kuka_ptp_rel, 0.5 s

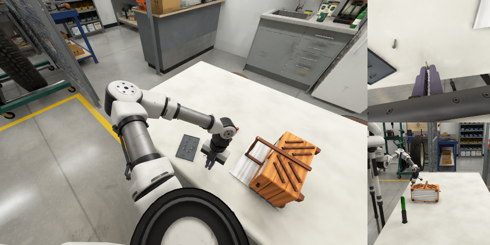R joints -40 100 113 128 81 76 -50, 529 -83 40, -27 16 -95, -52 -86 0, 6. Torso joints 634. Base. Head 5 49. Camera 247 7 663, 65 6 -76, 9 -100 0

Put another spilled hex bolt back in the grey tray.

PTP_REL {A1 -0.45, A2 2.28, A3 0.17, A4 1.22, A5 3.41, A6 2.48, A7 18.37}
GRIP(3.5)
